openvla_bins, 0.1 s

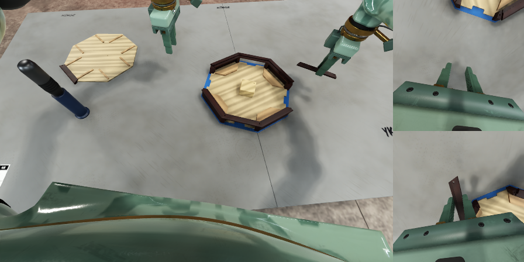R 417 -207 545, 0 43 90, -49 79 -37, 21. L -85 -284 542, 0 43 90, -24 88 -41, 34. Base. Camera 490, 0 -43 -90

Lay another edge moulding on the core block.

128 128 128 128 128 128 41 128 128 128 128 128 128 78 126 143 127
